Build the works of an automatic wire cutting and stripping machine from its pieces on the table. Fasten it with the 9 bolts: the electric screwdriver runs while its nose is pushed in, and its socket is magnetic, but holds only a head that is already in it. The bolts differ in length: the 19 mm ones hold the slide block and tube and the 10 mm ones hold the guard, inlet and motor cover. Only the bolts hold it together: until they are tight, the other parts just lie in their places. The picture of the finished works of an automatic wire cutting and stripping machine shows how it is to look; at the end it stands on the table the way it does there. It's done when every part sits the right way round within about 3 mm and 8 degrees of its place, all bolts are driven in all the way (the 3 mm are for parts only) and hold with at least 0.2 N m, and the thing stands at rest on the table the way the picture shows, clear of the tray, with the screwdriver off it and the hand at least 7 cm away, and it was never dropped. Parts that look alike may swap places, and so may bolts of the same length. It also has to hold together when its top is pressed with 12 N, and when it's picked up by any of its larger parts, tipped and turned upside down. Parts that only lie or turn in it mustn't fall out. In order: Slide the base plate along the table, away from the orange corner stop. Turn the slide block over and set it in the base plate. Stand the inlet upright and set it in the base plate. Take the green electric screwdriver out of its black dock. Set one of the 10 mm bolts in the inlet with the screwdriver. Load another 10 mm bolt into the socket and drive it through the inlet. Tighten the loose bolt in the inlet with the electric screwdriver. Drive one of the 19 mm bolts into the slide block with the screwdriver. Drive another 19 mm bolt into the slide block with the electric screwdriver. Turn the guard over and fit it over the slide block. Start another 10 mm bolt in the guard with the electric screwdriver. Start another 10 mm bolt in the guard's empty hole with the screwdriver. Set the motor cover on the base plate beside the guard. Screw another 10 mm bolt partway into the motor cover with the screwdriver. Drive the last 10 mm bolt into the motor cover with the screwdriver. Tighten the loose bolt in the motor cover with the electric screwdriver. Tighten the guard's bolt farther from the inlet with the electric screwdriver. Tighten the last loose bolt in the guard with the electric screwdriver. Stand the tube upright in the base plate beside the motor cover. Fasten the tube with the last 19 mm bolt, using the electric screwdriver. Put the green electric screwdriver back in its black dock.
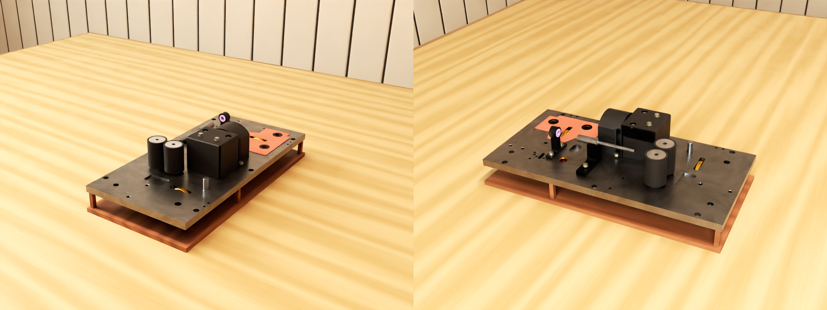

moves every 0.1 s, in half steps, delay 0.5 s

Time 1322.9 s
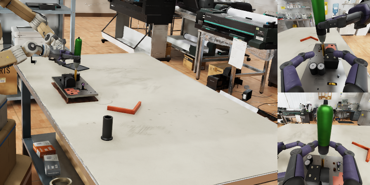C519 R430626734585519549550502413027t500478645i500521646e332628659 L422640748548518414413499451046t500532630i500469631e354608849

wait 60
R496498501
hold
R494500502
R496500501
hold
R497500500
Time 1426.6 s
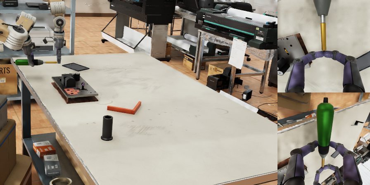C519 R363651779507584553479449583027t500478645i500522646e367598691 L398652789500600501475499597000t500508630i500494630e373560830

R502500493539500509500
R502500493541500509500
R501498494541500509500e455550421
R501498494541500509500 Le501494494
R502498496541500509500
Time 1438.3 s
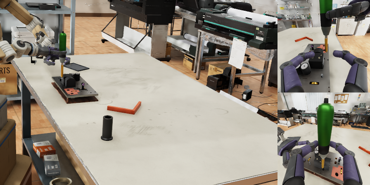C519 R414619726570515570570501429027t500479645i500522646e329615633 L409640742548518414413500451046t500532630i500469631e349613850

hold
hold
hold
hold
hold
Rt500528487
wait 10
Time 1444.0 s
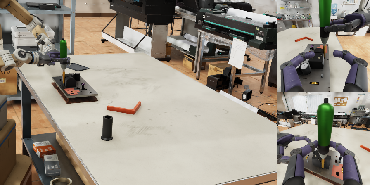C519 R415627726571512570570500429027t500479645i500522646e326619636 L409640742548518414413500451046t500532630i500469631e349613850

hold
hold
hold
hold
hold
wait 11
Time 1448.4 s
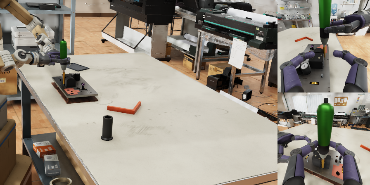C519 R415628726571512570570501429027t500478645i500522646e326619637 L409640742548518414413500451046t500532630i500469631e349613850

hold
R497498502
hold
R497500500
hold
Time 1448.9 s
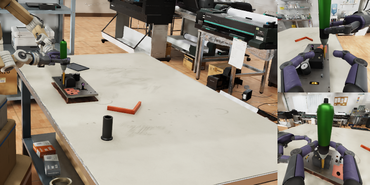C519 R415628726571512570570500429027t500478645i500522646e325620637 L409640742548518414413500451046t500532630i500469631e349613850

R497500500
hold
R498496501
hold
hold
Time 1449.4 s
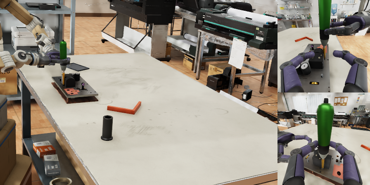C519 R415629727571512570570501429027t500478645i500522646e325620637 L409640742548518414413500451046t500532630i500469631e349613850

hold
hold
hold
hold
hold
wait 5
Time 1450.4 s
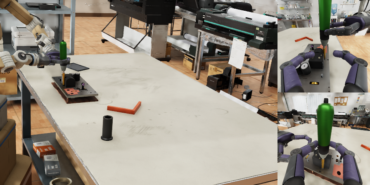C519 R415629726571512570570500429027t500478645i500522646e325620637 L409640742548518414413500451046t500532630i500469631e349613850

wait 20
L501498494
R498500501 L507498480
R498504501 L517498463
R497506500 L525496450
R497508500 L527494446
L523492451
R498506501 L517492463t500497500i500505500
L512492476
R497506502 L507494490t500497500i500505500
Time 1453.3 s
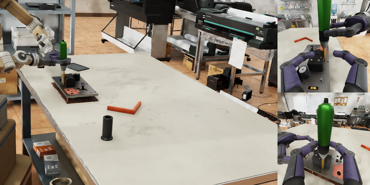C519 R415629727571511570570500429027t500478645i500522646e325620638 L411640738548518414413500451046t500532630i500469631e350614846

L500496497t500494500i500505500
Li500505500
Li500505500
R497506502 L498498504t500497500i500505500
Lt500500499i500501500
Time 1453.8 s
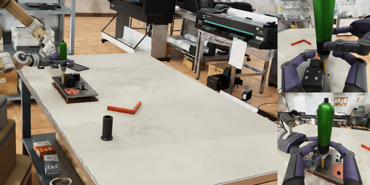C519 R415630726571511570570501429027t500478645i500522646e325620638 L417639726548518414413500451041t500530630i500472631e355614834

L497498502t500497497i500509496
R498506501 L497498500t500490494i500518490
Ri500461478 Lt500484492i500526484
R498506501 Lt500486493i500524485
L494496502t500484493i500526485
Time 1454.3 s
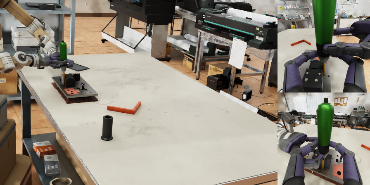C519 R415630727571511570570500429027t500478645i500522646e325621638 L417639726548518414413500451030t500524631i500478631e355614833

R497506500
R499508498 L497498502
L498498501
R498508501 Li500526484
hold
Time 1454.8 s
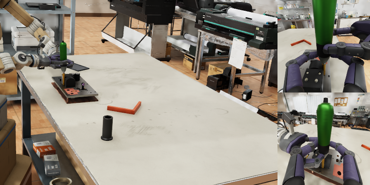C519 R415630727570511570571500429027t500478645i500522646e325621638 L417639726548518414413500451025t500522629i500480630e355614833

L497498502
hold
hold
L498498501
hold
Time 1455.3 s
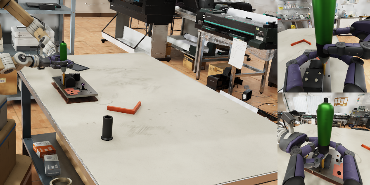C519 R415631727570511570571500429027t500478645i500522646e325621638 L417640726548518414413500451025t500522629i500480630e355614833

hold
R497506502
R497508502 L497498502
hold
R498506501
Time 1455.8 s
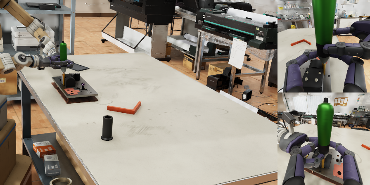C519 R415631727570511570571500429027t500478645i500522646e325621638 L417640726548518414413500451025t500522629i500480630e355614833

L498498501
Ri500460477
Rt500526489 Lt500484491i500525486
L496498501
hold
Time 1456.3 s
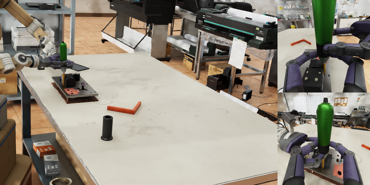C519 R415631727570511570571500429027t500478645i500522646e325621638 L417640726548518414413500451025t500522629i500480630e355614833

hold
hold
hold
hold
hold
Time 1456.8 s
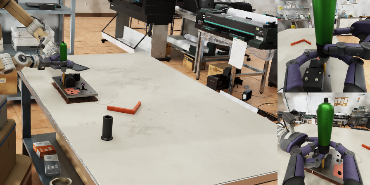C519 R415631727570511570571500429027t500479645i500522646e325621638 L417640726548518414413500451025t500522630i500480629e355614833

hold
hold
hold
Lt500487493i500522488
Lt500494497i500510496
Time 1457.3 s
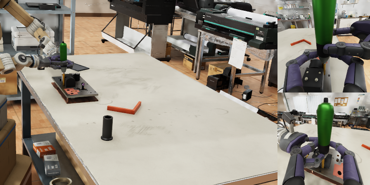C519 R415631727570511570571500429027t500479645i500522646e325621638 L417640726548518414413500451025t500522630i500480630e355614833

R498502501 L497496500t500501500i500500501
R497500500 L495494504t500503500i500498500
R497496500 L492492506t500505501i500497500e503494508
R496490501 L489490515t500511501i500490499
R497484502 L483490525t500508500i500489499
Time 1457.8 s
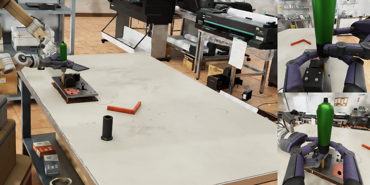C519 R415631727570511570571500429027t500478645i500522646e325621638 L417640726548518414413500451025t500522629i500480630e355614833

R497480502 L476494538i500492500
R498474501 L471496548i500497500
R497480500t500528488i500461478 L471496551i500501500
R499486498 L473496544t500499500i500501500
L479496533
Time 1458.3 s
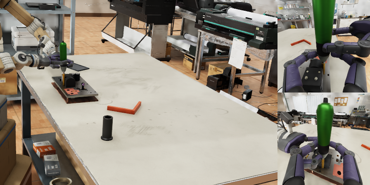C519 R415630727571511570570501429027t500478645i500521646e325621638 L416639727548518414413500451036t500528630i500475631e355614835

L487498522
L491498511
hold
hold
hold
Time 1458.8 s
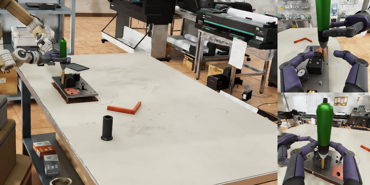C519 R415627726571512570570500429027t500478646i500521645e326619637 L410639738548518414413500451048t500533630i500468630e350614847

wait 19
Rt500528487
hold
hold
hold
hold
hold
hold
hold
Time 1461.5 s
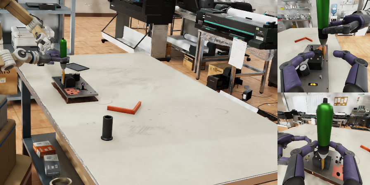C519 R415627726571512570570500429027t500478646i500521645e326619637 L408639741548518414413500451047t500532630i500468630e348614850

hold
hold
hold
hold
hold
hold
hold
hold
hold
hold
hold
Ri500462479
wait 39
Rt500529487
hold
hold
hold
hold
hold
R498494501
R497488502
R497480502
R498466501
R503454500 L501498502
R509440506 L506498505
R518428511 L511498509
R532436516500500503500 L525498517e513486501
R543454521499500506500 L538500522
R549486523499500506500 L548500525
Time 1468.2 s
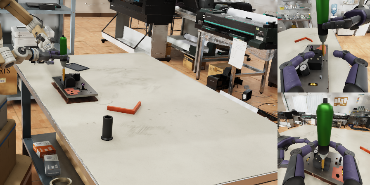C519 R415622726571512570570500429027t500478646i500521645e326619636 L408639741548518414413500451047t500532630i500468630e348614850

R548516525499500506500 L544502523
R538536522 L533500518
R529544519500500503500e517510530 L521502512
R514540512 L508502507
R504526505
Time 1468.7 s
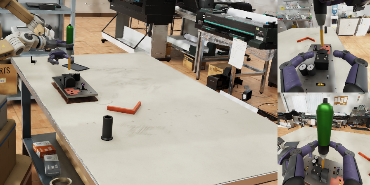C519 R423609730570514570570502429027t500478646i500521645e337614638 L415639744548518414413500451047t500532630i500468630e350612850

R498512501
hold
L498498501
hold
hold
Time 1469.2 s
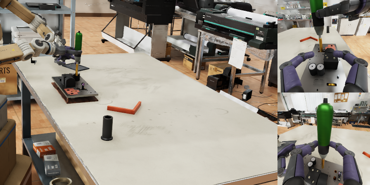C519 R431619735570516570570504429027t500478646i500521646e343616646 L422640747548518414413500451047t500532630i500468630e352610849

hold
hold
hold
hold
hold
hold
hold
hold
hold
hold
hold
Ri500462480
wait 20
R497498500
R494504499
R493510498498500501500
R492514499
R494516499498500501500
R494518499
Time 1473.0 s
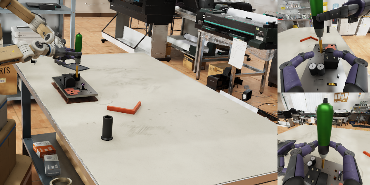C519 R431620735570516570570504429027t500478646i500521646e342616647 L422640748548518414413500451047t500532630i500468630e352610849

R496516498498500501500
R494514499
R494508499
hold
hold
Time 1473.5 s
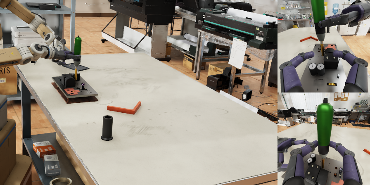C519 R431625734570517570570504429027t500478646i500521646e341617646 L422640748548518414413500451047t500532630i500468630e352610849

R497496500
hold
hold
hold
hold
hold
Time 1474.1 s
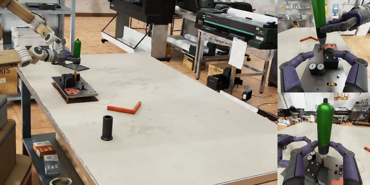C519 R430628734570518569570503429027t500478646i500521646e340619647 L422640748548518414413500451047t500532630i500468630e352610849

hold
Rt500529486
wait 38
R498498501
R497500500
R497500500
hold
R498498501
hold
R496498501
R496498501
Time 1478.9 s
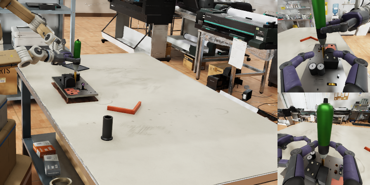C519 R430629734570518569570504429027t500478645i500522646e339619647 L422640748548518414413500451047t500532630i500468630e352610849

R497500500
hold
R498498501
R498498501
hold
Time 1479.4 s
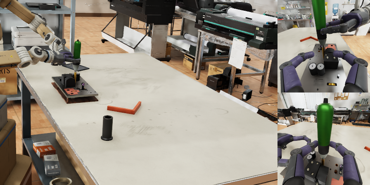C519 R430629734570518569570504429027t500478645i500522646e339619647 L422640748548518414413500451047t500532630i500468630e352610849

R497500500
hold
R498496501
hold
hold
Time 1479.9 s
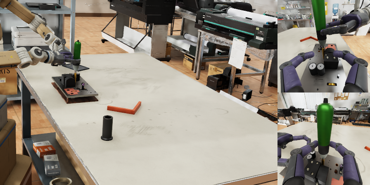C519 R430630734570518570570504429027t500478645i500522646e339619647 L422640748548518414413500451047t500532630i500468630e352610849

R497496500
hold
hold
hold
hold
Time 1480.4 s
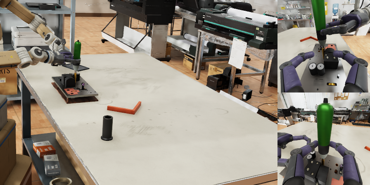C519 R430630734570518569570504429027t500478645i500522646e339619647 L422640748548518414413500451047t500532630i500468630e352610849

hold
L505496489
R498500501 L517494475
L527490458
L535488450
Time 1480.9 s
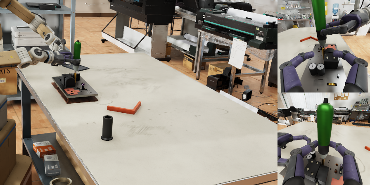C519 R430630734570518569570504429027t500478645i500522646e339619647 L422640748548518414413500451047t500532630i500468630e352610849

L532486449
L527486456t500498500i500503500
L519490469t500496500i500505500
L510494483
R498504501 L502500493t500494500i500505500
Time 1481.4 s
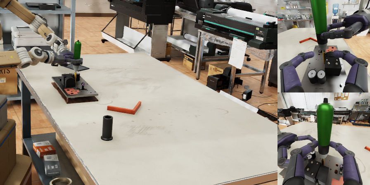C519 R430630734570518570570503429027t500478645i500522646e339619647 L426640742548518414413500451047t500532630i500468630e355610844

R498506501 L499504498t500495500i500505500
R497508500 L498504501i500505500
L497500502t500498500i500505500
R497506500 Lt500503500i500505500
R498506501 Lt500501499i500503499
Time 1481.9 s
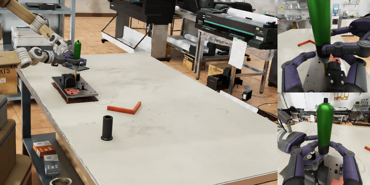C519 R430630734570518570570504429027t500478645i500522646e339619647 L432638733548518414413500451039t500528630i500472630e359609832

R498508501 Lt500493497i500512494
L496498501t500486493i500521487
Lt500484492i500525484
R500508500 Lt500486493i500524485
R500508500 L497496502t500485493i500526485
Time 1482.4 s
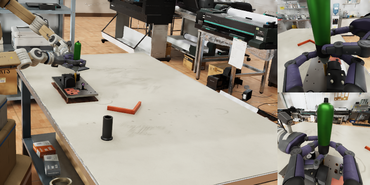C519 R430631734570518570570504429027t500478645i500522646e339620647 L432639733548518414413500451031t500526630i500478631e359609831

L497496502
R497506500 Lt500485493
L497498502
Rt500528487
hold
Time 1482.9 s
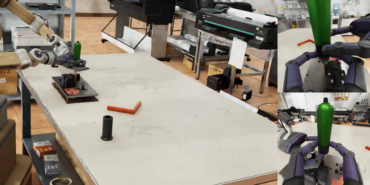C519 R430631734569517570570504429027t500478645i500522646e339620648 L432640733548518414413499451026t500522628i500480629e359610831

R500506500
R500508500 Li500525485
L497498502
L496498501
Ri500460478 Lt500484491i500524486
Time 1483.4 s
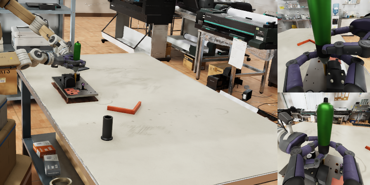C519 R430631734569517570570503429027t500478645i500522646e339620648 L432640733548518414413499451025t500522629i500480630e359610831

R500506500
hold
hold
Li500525486
hold
